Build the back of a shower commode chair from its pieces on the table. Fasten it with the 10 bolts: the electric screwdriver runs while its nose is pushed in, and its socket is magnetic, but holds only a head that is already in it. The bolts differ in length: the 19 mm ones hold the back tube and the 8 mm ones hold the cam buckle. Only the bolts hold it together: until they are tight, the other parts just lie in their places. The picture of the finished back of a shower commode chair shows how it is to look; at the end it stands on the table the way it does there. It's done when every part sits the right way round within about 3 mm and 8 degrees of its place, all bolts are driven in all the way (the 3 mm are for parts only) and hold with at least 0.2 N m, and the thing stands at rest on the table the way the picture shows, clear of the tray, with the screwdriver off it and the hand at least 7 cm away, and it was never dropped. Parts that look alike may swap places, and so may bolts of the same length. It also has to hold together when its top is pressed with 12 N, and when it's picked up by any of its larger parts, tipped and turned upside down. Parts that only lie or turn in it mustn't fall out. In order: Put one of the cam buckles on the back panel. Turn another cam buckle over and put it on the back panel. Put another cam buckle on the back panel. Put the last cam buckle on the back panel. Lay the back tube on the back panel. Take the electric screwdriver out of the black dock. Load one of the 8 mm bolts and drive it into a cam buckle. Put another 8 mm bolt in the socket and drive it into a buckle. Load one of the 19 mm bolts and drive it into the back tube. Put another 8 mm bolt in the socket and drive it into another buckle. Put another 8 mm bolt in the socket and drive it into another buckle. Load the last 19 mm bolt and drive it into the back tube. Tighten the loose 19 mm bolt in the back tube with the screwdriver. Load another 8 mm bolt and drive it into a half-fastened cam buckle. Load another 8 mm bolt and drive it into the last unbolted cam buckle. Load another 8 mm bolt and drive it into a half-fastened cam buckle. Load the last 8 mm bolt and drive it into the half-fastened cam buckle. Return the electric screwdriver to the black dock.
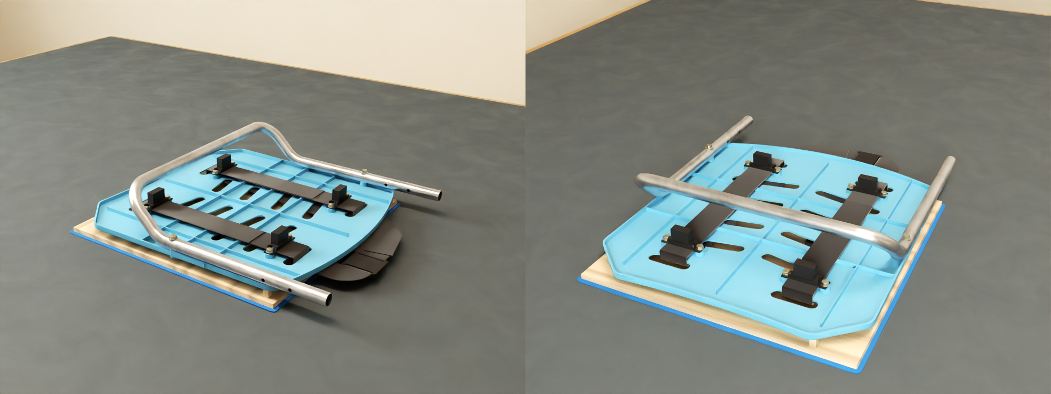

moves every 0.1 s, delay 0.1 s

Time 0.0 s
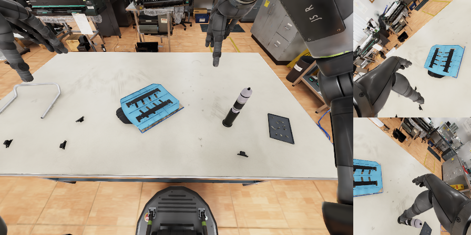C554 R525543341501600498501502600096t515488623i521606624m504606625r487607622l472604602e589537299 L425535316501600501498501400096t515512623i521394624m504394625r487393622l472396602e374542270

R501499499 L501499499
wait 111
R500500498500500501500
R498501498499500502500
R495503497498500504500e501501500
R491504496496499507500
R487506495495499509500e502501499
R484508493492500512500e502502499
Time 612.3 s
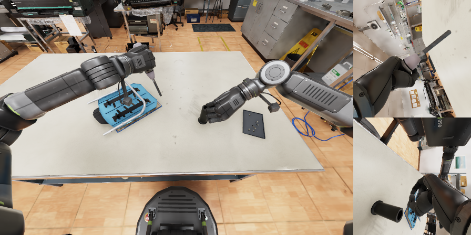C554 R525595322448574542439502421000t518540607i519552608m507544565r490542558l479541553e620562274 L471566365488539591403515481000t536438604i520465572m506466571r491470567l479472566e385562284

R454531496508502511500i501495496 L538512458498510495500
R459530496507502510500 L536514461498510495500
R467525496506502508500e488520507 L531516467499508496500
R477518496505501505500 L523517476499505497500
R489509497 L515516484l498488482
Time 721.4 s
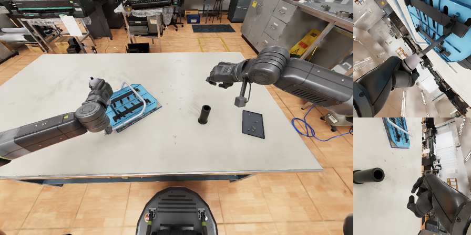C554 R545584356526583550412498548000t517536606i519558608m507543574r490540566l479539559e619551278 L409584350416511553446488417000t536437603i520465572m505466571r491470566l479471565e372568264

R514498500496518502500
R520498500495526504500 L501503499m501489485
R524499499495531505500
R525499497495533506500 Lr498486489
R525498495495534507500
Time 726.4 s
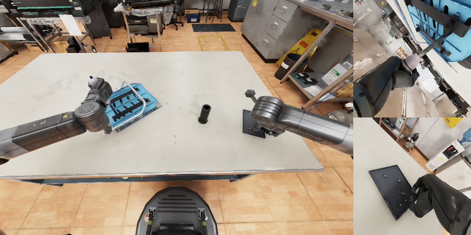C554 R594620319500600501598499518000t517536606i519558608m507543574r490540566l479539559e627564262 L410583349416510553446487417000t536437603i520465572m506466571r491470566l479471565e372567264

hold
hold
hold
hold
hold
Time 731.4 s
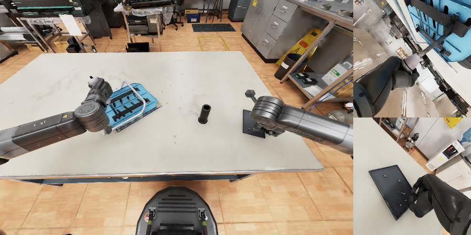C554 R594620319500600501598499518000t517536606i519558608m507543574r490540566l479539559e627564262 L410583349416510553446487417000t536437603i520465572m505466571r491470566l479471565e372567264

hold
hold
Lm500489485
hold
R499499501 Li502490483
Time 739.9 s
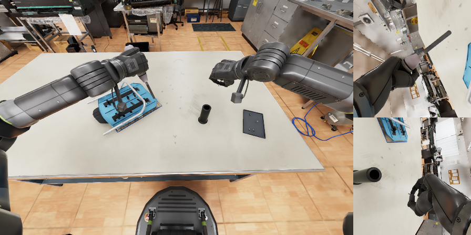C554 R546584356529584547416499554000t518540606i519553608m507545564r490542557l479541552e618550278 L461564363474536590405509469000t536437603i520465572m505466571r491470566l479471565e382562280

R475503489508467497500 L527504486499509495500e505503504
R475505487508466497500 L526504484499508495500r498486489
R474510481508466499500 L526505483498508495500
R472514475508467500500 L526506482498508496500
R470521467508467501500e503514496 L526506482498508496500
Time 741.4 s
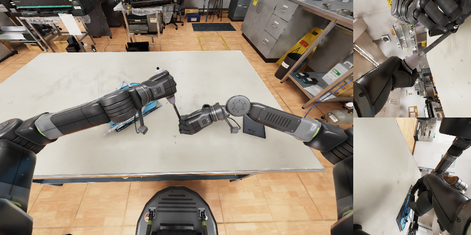C554 R504607320439559553436502423000t518540606i519553608m507545564r490542557l479541552e614574277 L490576345506541591403523496000t536437603i520465572m505466571r491470566l479471565e390574285

hold
R500499499
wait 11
Lm501489485
hold
hold
L500498498i501490483m500489485
L501499497
L501500496
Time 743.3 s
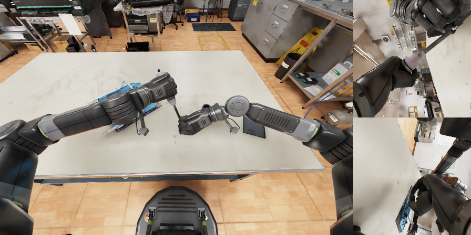C554 R504607320438559553436502423000t518540606i519553608m507545564r490542557l479541552e614574277 L491577345506541591403523496000t536437603i519465572m506466571r491470566l479471565e391575284

L502501496
L501502497
L502502498
L501501498
L501500498
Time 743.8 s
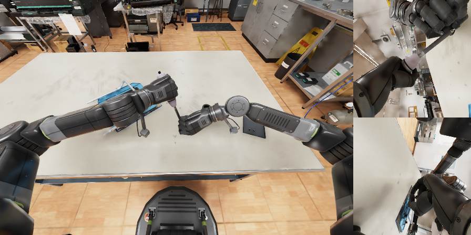C554 R504607320438559553436502423000t518540606i519553608m507545564r490542557l479541552e614574277 L491578344506541591403523496000t536437603i519465572m506466571r491470566l479471565e391577284

Li502490483
L500499498
Lm499489485
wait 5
Lm500489485
hold
L500499499500500501500
Rt501505498i501494496m500500501l500500501
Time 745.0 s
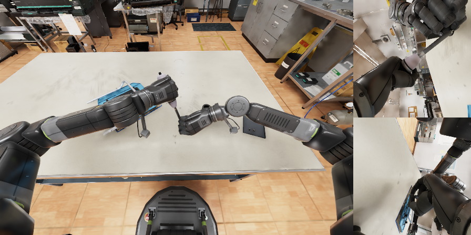C554 R504608320438559553436502423000t518540606i519553608m507545564r490542557l479541552e614574277 L491579344506541591403523496000t536437603i520465572m505466571r491470566l479471565e391577284

Rt502511494i503488492r500500501
Rt503518488i504482486 L500500499499500500500
Rt503520486i505481484m500500499r499500499l500500499 L501503501497501499500
Rt503521486i505480484r499501498 L501507503495502498500
Rm500500498 L501510503494502498500
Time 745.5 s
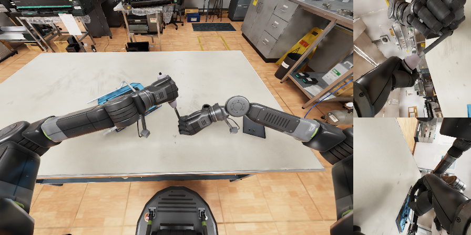C554 R504608320438559553436502423000t518540606i519552608m507545565r490542558l478541553e614574277 L492579344506542591403522497000t536437603i520465572m505466571r491470566l479471565e391577284

R500497500500500500500 L502511502494502498500e499498499
Ri505480483l500501499 L502509499
Rt501520485 L503507497498500499500
R499497500
Rt499520485 L502503497
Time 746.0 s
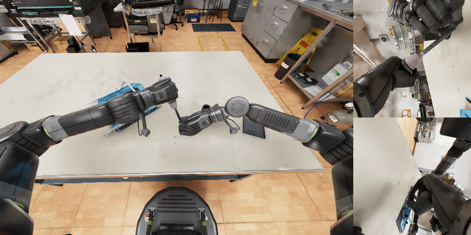C554 R504608320438559552436501423000t522541607i519553608m507545563r490543556l478542551e614575277 L492584346510548587403525497000t536437603i520465572m505466571r491470566l479471565e391577284

hold
hold
Lm501489485
Rt498519485
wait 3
L500497498m500489485
L498494499
Ri505479482 L498493499
L499495498
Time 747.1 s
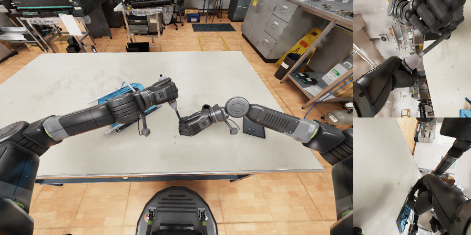C554 R504608320438559552436501423000t522542607i519553608m507545563r490543556l478542551e614575277 L492583346510548587403525497000t536437603i520465572m506466571r491470566l479471565e391576284

Rt497519485 L500498497
L501502497
L503505496
L504506496
L503505496
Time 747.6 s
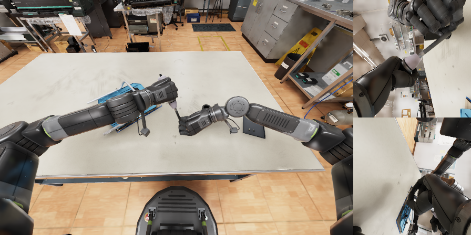C554 R504608320438559552436502423000t522541607i519553608m507545563r489543556l478542551e614575277 L492583346510548587403525497000t536437603i520465572m506466571r491470566l479471565e391577284

L502504497
Lm499489485
Rt497519486
hold
Rt497517487
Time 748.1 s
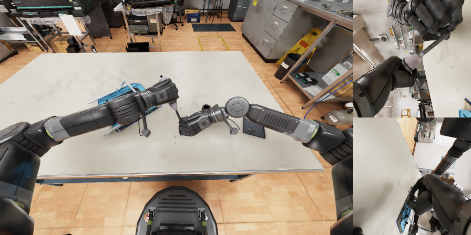C554 R504609320438559552436501423000t521542606i519553608m507545563r489543556l478542551e614575277 L492584346510548587403525497000t536437603i520465572m505466571r491470566l479471565e391577284

Rt501519485i504481485
hold
R498497501t501518487i504482486 Lm500489485
Rt501518486l500499500 L501499497
Rt499510492i502490492m499500504r500498502l500499501 L500494498
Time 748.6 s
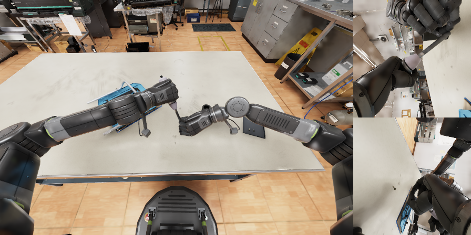C554 R504608320438559552436502423000t520543606i519551608m507545563r489543556l478542551e614575277 L492585346510548587403524497000t536437603i520465572m505466571r491470566l479471565e391577284

Rt498499498i500501498m499500507r500499504l501499504 L498490499
Rt498493500i499507500m500499509r500499506l501498508 L498488498500500500500
Rm500500504r500499504 L497487498501499500500m501489485
Rm500500502r500500502 L496487498502497501500
Rm500500502r500500502 L495487498502495502500
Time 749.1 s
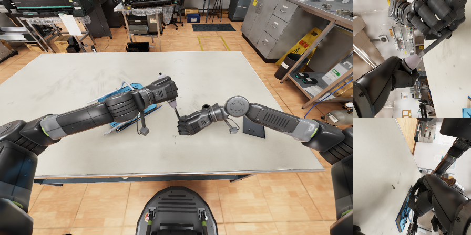C554 R504608320438559553436502423000t518537606i519557608m506544571r490541562l478539558e614575277 L491581346509547588403524497000t536437603i520465572m506466571r491470566l479471565e390575284

Rm500500502l501500501 L494486499501493503500
Rm500500502r500500502 L493485500499490504500
Rr500500502 L491483499498487506500
L490481498497484507500
Rr500499501 L488480497497482508500m500489485
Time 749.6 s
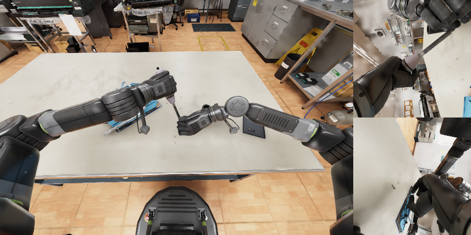C554 R504608320438559552436502423000t518536606i518558608m506544574r490541565l479539560e614575277 L488576346496546588403519485000t536437603i520465572m506466571r491470566l479471565e393573288

L489479495497482507500e520480520
L490481493498484506500
R500499499 L493485493499487505500
L496492495m499489484
L498496498
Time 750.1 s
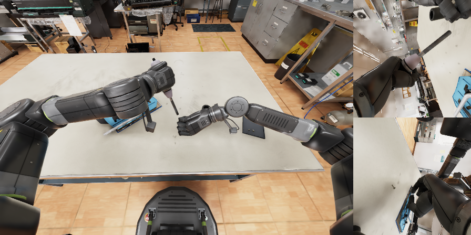C554 R504608321438559552436502423000t518536606i518558608m506544574r490540566l479539560e614575277 L482568344467547582409507459000t536437603i520465572m506466571r491470566l479471565e402565297

hold
hold
Lm500489485
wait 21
Li501490482
hold
hold
hold
hold
hold
hold
hold
Li502490483
hold
Lm500489486
hold
Ll500487483
hold
hold
Ll499488482
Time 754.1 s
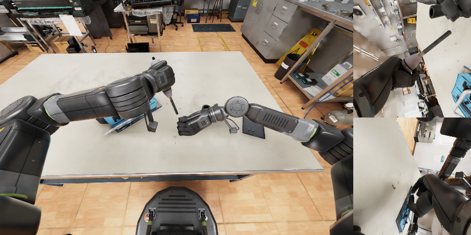C554 R504608321438559552436502423000t518536606i518558608m506544574r490540566l479539560e614575277 L482567344466546582409507458000t536437603i520465571m506466571r491470566l478471565e402565297

hold
hold
hold
hold
Ll499488482
Lm500489485
hold
hold
hold
hold
hold
hold
hold
hold
hold
hold
hold
Ll498488482
hold
hold
Ll499488482
hold
hold
hold
hold
hold
hold
Ll500488481
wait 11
Lm499489485
hold
hold
hold
Lm500489485
R499500499498500498500 L497497498
R498502500494500493500 L490493498501499501500
R496505501488501487500e486484522 L481488497502497503500
R494508502482502480500 L472486497502496505500
R492510503479502476500 L465486497502495506500
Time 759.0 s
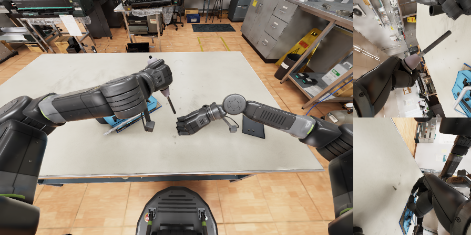C554 R503610321446570546436501423000t518536606i518558608m506544574r490540566l479539560e609570284 L477565343463544582410505456000t536437603i520465571m505466571r491470566l479471565e399563295

R491511503477502474500 L460487497503495507500
R491512503476502473500 L458491496503495507500e471490479
R492513503476503473500e449484533 L459495495503495507500
R493512504478502475500 L463498496503495507500
R494510503482502480500 L470500497503495506500
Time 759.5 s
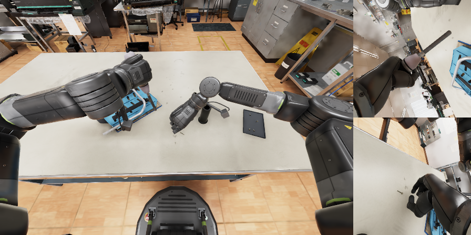C554 R502616320479596518433499425000t518536606i518558608m506544574r490540566l479539560e593563297 L460560342453536581413498450000t536437603i520465571m505466571r491470566l479471565e388559287

R496508502487501485500 L478502497502496504500
R498504501493501492500
L497499498m500489485l499488482
L502498498499500500500
hold
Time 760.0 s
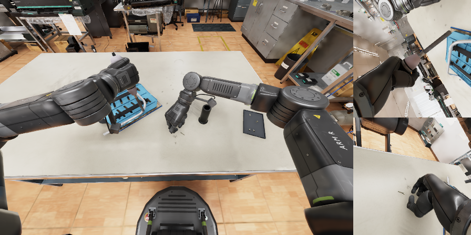C554 R501620321500600499432499427000t518536606i518558608m506544574r490540566l479539560e580562303 L451561341447530579416495446000t536437603i520465571m505466571r491470566l479471565e383559281

R501499499500500500500 L501498499
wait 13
Li501490484
hold
hold
hold
hold
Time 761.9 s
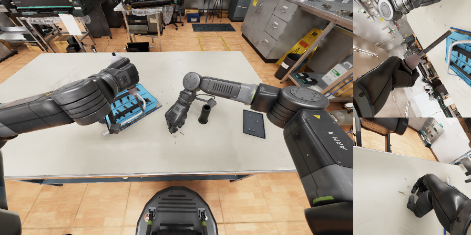C554 R501620321500600499432499427000t518536606i518558608m506544574r490540566l479539560e579562303 L451561341447530579416494446000t536437603i520465571m505466571r491470565l479471565e382559281

hold
hold
hold
Lr499487488
hold
hold
hold
hold
Li502490483
Lr498486489
hold
hold
hold
hold
hold
hold
hold
hold
hold
hold
hold
hold
hold
hold
hold
Lr499486490
hold
hold
Lr498486489
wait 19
Ll500488481
hold
hold
hold
hold
hold
hold
hold
Ll499488482
Lr498487489
R504500496500497500500
R508503491500493500500
R512505488500490500500
R512506488500489500500
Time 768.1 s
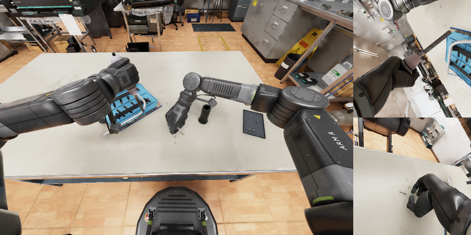C554 R503621319501600499436499423000t518536606i518558608m506544574r490540566l479539560e580563303 L451561341447530579416494446000t536437603i520465572m505466571r491470566l479471565e382559281

R509506491500492500500
R505506495
R502505498
R501504499
R500503499e499499501
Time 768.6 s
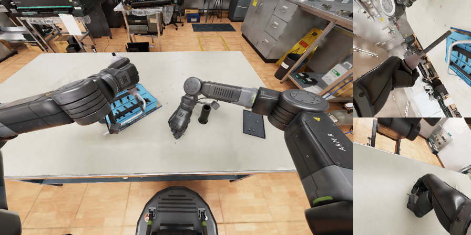C554 R505624317501600499443499418000t518536606i518558608m506544574r490540566l479539560e581564302 L451561341447530579416494446000t536437603i520465572m505466571r491470566l479471565e382559281

R501502499
R501501499
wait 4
Rt499499500
hold
Rt499499501 Lr498486489
hold
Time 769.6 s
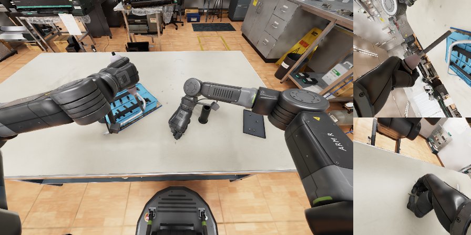C554 R505625316501600498443499418000t517536606i518558608m506544574r490540566l479539560e581564302 L451561341447530579416494446000t536437603i520465572m505466571r491470566l479471565e382559281

Rt500504500i500496500
hold
Ri500495500
Rt500503500i500496500
R501499499
R501497500t500499500i500499500
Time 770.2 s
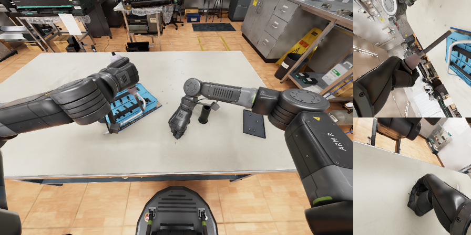C554 R505625316501600498443499418000t517540606i519553608m506544574r490540566l479539560e581564302 L451561341447530579416494446000t536437603i520465572m505466571r491470566l479471565e382559281

R501495500t501501498i501498498m500500499r500500499l500500499 Ll499488482
R500492499t501502498i501497498m500500497r500500497l500500497
R500492499t501503498i501497498
Rt500503499m500500497r500500497l501500497
Rm500500497r500500497
